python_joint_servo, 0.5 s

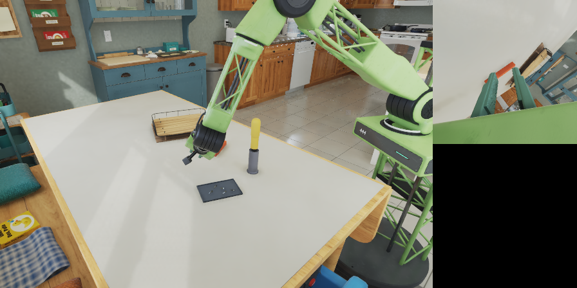R joints -4 54 103 -74 51 11, 894 -122 71, 11 -75 -66, 81 -32 50, 30. Torso joints 651. Base. Camera 991 804 600, -17 -87 -47, -98 20 -1
arm.servo_j([-0.070, 0.950, 1.790, -1.290, 0.895, 0.194])
arm.gripper.move(0.030)
torso.move(0.651)
base.move(0.000, 0.000, 0.000)

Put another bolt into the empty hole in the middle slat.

arm.servo_j([-0.143, 0.936, 1.925, -1.528, 0.936, 0.158])
